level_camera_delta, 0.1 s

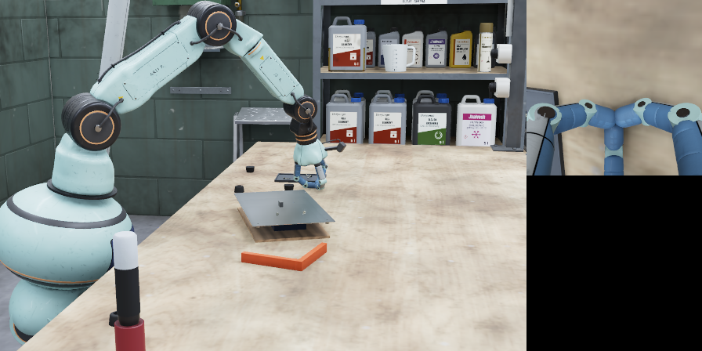R 147 482 2062, 20 95 25, -58 32 -75, 0, tips 0 -7 132, 7 4 133, -8 4 133. Base. Camera 1244, 0 21 98, 100 1 0

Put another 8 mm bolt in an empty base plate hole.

R500499501500500500499t500501500i496498498m505498496 B500500500
